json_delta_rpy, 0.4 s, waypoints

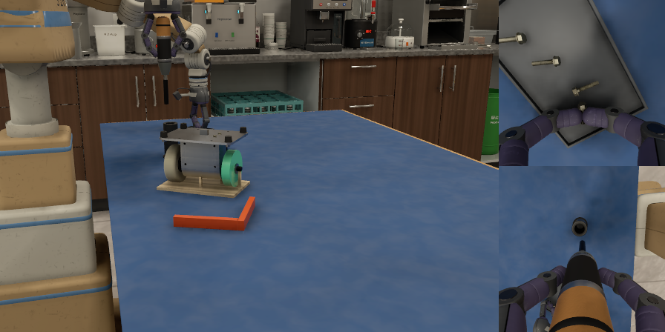R 350 -20 1041, 0 0 -100, -99 13 0, 30, tips 0 -23 146, 0 23 146. L 494 261 761, 1 0 -100, -25 97 0, 0, tips 0 9 130, 0 -7 130. Base. Camera 157 -1473 1139, 27 92 -27, 96 -28 0

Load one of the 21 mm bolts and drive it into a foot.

{"right": {"position": {"x": 0.0, "y": 0.3, "z": 1.3}, "rotation": {"roll": 0.0, "pitch": 0.1, "yaw": 0.1}, "grip": 0.12, "thumb": {"thumb_x": 0.0, "thumb_y": 24.5, "thumb_z": -10.1}, "index": {"index_x": 0.0, "index_y": -34.0, "index_z": -16.0}}, "left": {"position": {"x": -0.2, "y": 0.1, "z": -0.7}, "thumb": {"thumb_x": 0.0, "thumb_y": -4.3, "thumb_z": -2.7}, "index": {"index_x": 0.0, "index_y": 6.8, "index_z": -3.4}}}
